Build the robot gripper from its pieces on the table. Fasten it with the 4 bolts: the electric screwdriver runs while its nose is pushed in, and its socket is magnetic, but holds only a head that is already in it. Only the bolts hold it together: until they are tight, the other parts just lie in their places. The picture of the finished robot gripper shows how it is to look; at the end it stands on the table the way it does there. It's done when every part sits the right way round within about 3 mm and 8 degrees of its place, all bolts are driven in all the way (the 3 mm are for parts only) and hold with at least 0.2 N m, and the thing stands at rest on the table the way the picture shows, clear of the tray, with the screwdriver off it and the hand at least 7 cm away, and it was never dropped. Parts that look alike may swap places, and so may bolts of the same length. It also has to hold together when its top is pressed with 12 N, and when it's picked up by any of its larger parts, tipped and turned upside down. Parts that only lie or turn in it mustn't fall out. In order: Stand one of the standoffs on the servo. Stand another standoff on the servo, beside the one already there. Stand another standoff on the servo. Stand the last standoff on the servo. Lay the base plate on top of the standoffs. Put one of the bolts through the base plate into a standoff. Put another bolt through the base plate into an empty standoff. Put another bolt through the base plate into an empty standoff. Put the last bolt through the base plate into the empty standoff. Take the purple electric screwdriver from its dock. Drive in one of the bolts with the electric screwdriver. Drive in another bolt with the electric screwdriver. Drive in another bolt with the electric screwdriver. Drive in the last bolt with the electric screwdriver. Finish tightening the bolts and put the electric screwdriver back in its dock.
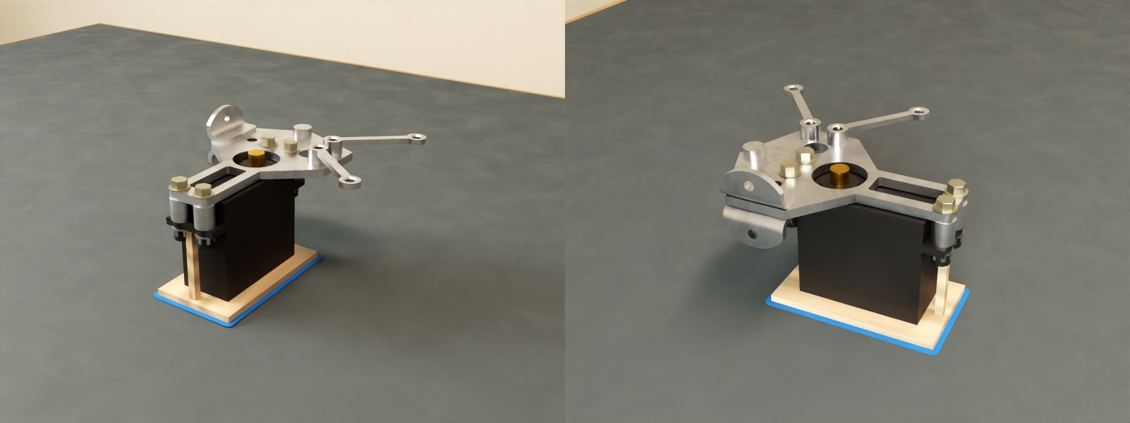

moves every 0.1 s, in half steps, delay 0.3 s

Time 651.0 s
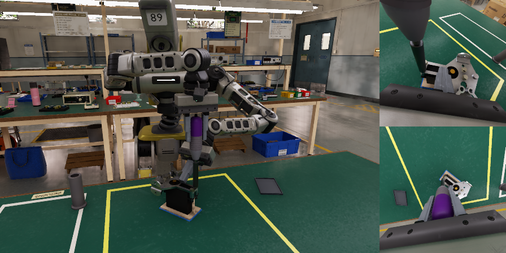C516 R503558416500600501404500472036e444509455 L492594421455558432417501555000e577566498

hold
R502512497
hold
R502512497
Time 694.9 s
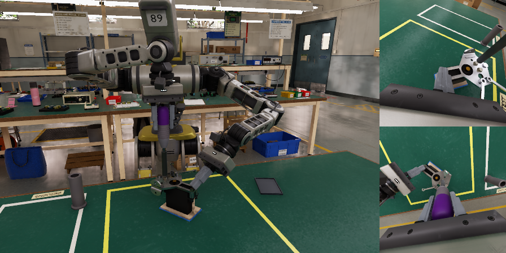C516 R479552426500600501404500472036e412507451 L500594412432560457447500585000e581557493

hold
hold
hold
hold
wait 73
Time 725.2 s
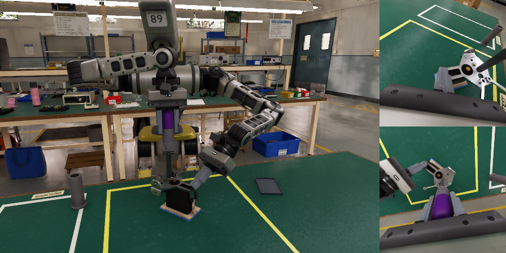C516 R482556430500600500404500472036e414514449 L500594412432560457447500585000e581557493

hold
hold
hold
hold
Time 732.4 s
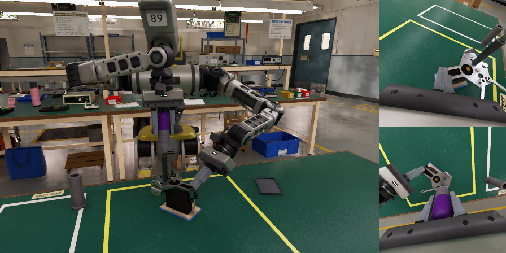C516 R479556425500600500404500472036e413515449 L500594412432560457447500585000e581557493

R501502498
R501506498
R501508498
R501510498
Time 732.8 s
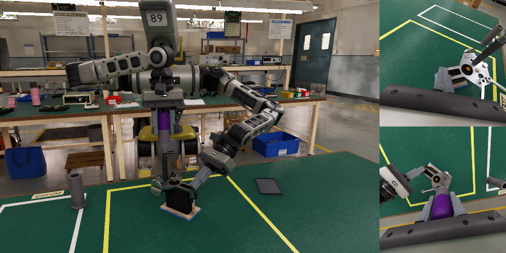C516 R479556425500600500404500472036e413515449 L500594412432560457447500585000e581557493

R501512498
hold
hold
hold
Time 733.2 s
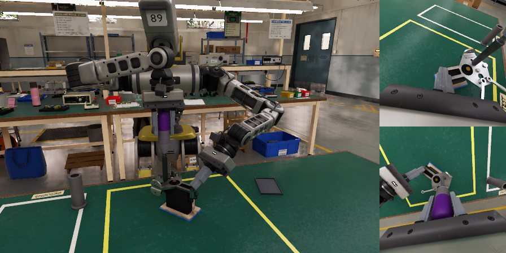C516 R479557425500600500404500472036e413515449 L500594412432560457447500585000e581557493

R500510496
hold
hold
R502504497
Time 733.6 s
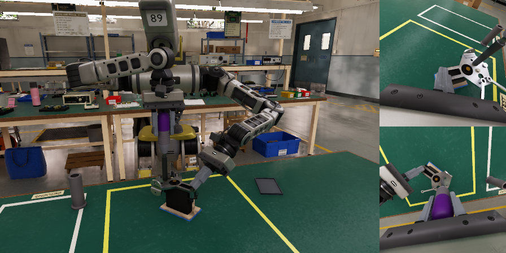C516 R479557425499600501404500472036e413516449 L500594412432560457447500585000e581557493

R502508497
hold
hold
R500508496
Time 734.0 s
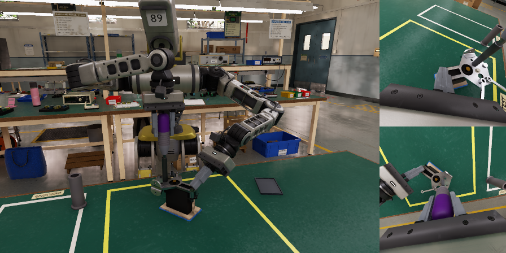C516 R479558425499600501404500472036e413516449 L500594412432560457447500585000e581557493

hold
hold
hold
hold
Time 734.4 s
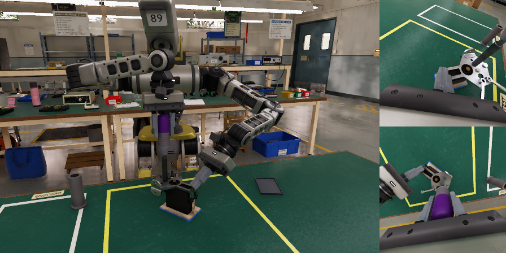C516 R479558425499600501404500472036e413516449 L500594412432560457447500585000e581557493

hold
hold
hold
hold
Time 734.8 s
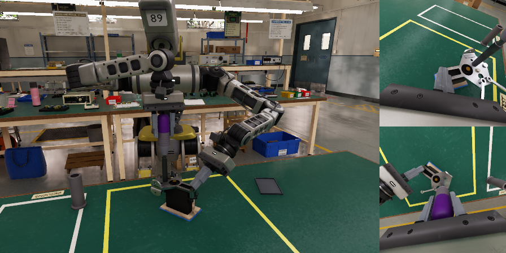C516 R479558425499600501404500472036e413516449 L500594412432560457447500585000e581557493

R500502496
R499494497
R501488498
R502482497
R506478501
R511488509
R513496517
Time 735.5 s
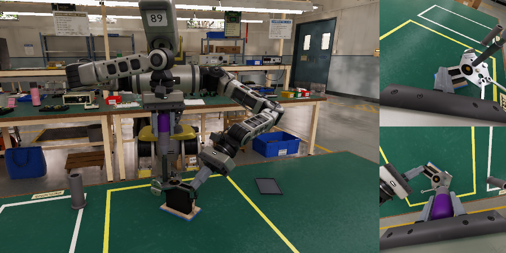C516 R479557425500600501404500472036e413516449 L500594412432560457447500585000e581557493

R512502519
R510504515
R505506508
hold
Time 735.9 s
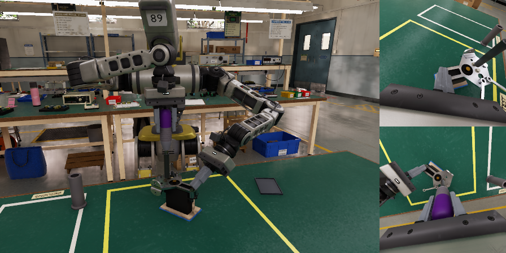C516 R481555427500600500404500472036e414514449 L500594412432560457447500585000e581557493

hold
hold
hold
R501500498
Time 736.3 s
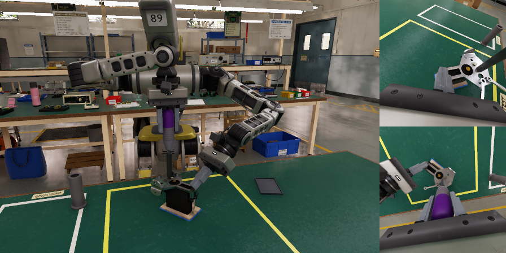C516 R482555430500600500404500472036e415515449 L500594412432560457447500585000e581557493

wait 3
R499502497
R501506498
R500510500
R500512500
hold
hold
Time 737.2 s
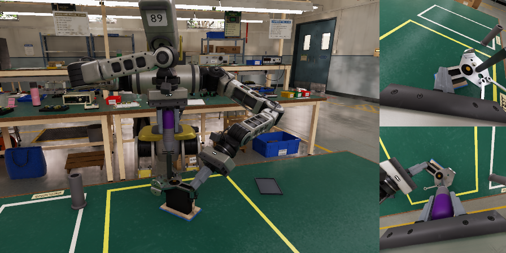C516 R482556429500600500404500472036e415515449 L500594412432560457447500585000e581557493

hold
hold
R502502497
R502506497
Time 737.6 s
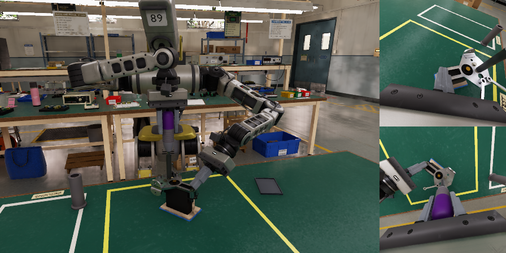C516 R482557430499600501404499472036e415515449 L500594412432560457447500585000e581557493

R502508497
hold
hold
R502508497
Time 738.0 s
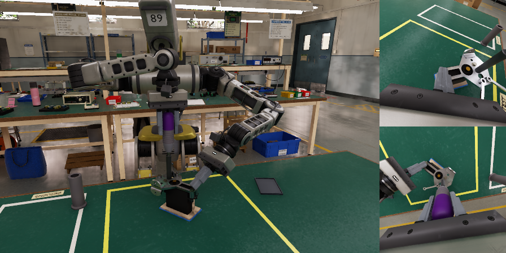C516 R482558430499600501404499472036e415516449 L500594412432560457447500585000e581557493

hold
hold
hold
hold
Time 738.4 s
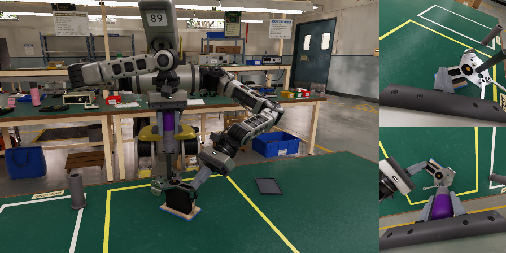C516 R482558430499600501404499472036e415516449 L500594412432560457447500585000e581557493

hold
hold
hold
hold
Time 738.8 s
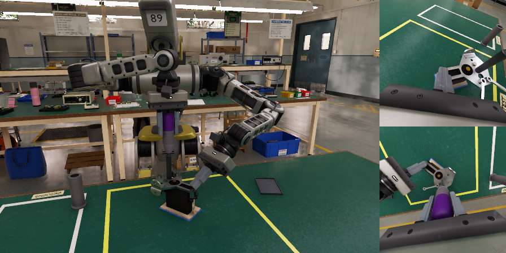C516 R482558430499600501404499472036e415516449 L500594412432560457447500585000e581557493

hold
hold
R499500497
R499494497
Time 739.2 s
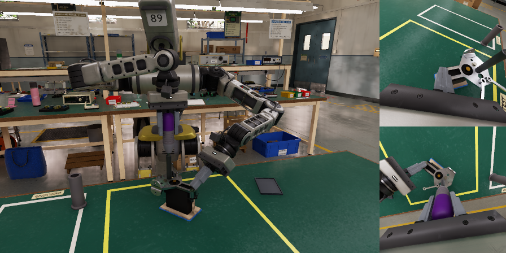C516 R482558430499600501404499472036e415516449 L500594412432560457447500585000e581557493

R499488497
R500482496
R499480490
R493490484 L501518503
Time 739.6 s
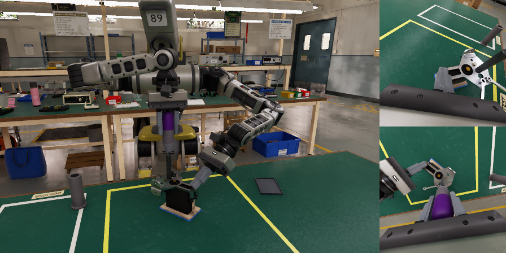C516 R482557430499600501404500472036e414516449 L500594412432560457447500585000e581557493

R489498480
R489502480 L501520503
R492506486
R497506494
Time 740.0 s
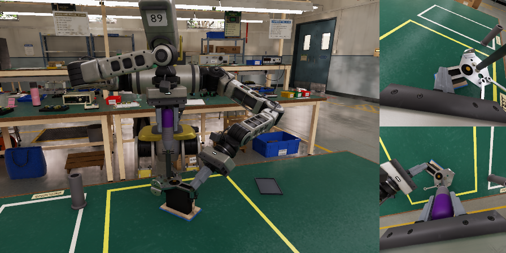C516 R481555428500600500404500472036e414514449 L500594412432560457447500585000e581557493

hold
hold
hold
hold
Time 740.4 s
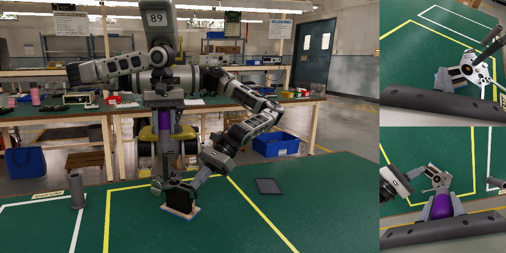C516 R480556425500600500404500472036e413515449 L500594412432560457447500585000e581557493

hold
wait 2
R499500497
R499504497
R499508497
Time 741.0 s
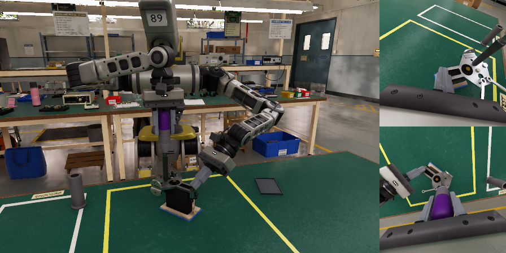C516 R480556425500600500404500472036e413515449 L500594412432560457447500585000e581557493

R500510500
R500512500
hold
hold
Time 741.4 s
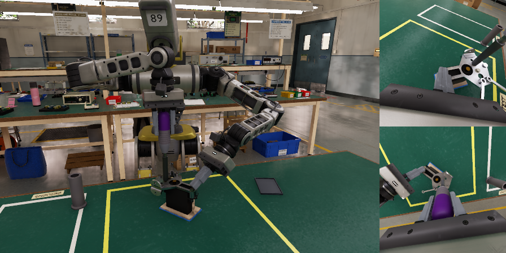C516 R480556425500600500404500472036e413515449 L500594412432560457447500585000e581557493

R502510497501500498500
hold
hold
R503506499
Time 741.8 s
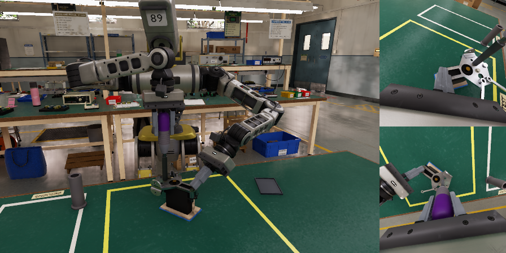C516 R479557425499600501404499472036e413516449 L500594412432560457447500585000e581557493

R504508498
R502508497
hold
hold
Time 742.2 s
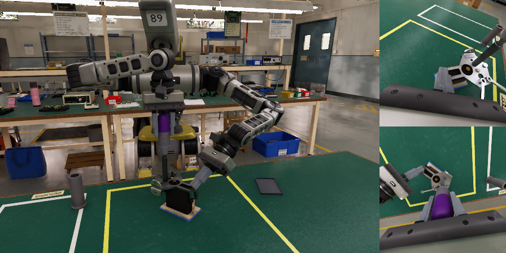C516 R479558425499600501404499472036e413516449 L500594412432560457447500585000e581557493

R502508497
hold
R502508497
hold
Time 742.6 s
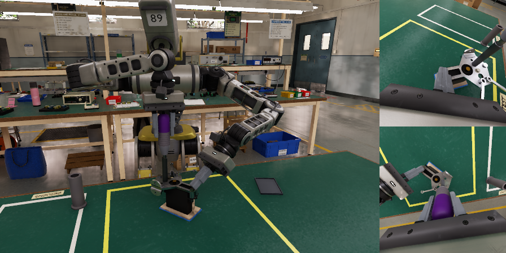C516 R479558425499600501404499471036e413516449 L500594412432560457447500585000e581557493

hold
hold
hold
hold
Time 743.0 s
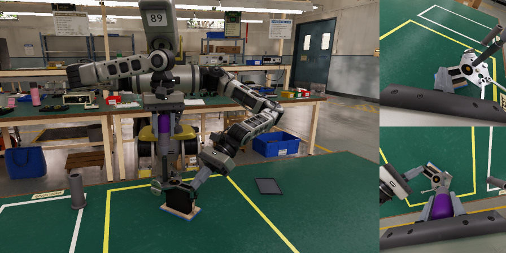C516 R479558425499600501404499472036e413516449 L500594412432560457447500585000e581557493

hold
R504506498
R504498498
R504490498
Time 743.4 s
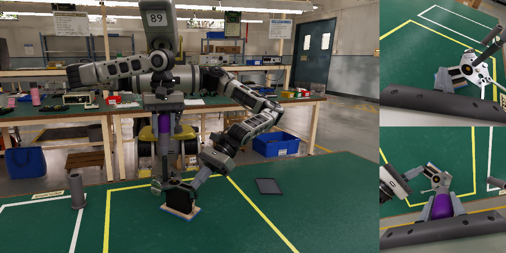C516 R479558425499600501404499472036e413516449 L500594412432560457447500585000e581557493

R504486498
R503480499
R508482507
R509494512 L501518503
